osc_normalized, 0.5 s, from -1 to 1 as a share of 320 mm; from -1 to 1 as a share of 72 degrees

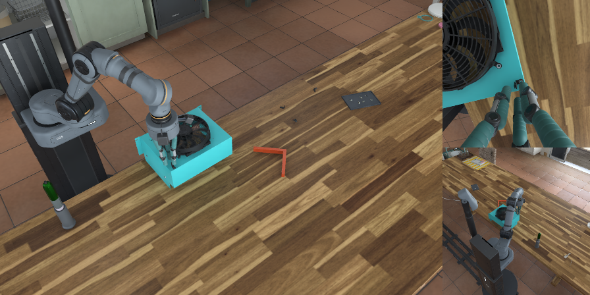R 557 234 175, 0 -1 -100, 88 48 -1, 18. Base. Camera 1436 -143 1205, -57 39 -72, 59 80 -4

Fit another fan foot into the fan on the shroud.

[-0.002, 0.005, -0.027, 0.000, 0.000, 0.000, 0.72, 0.000, 0.000, 0.000]
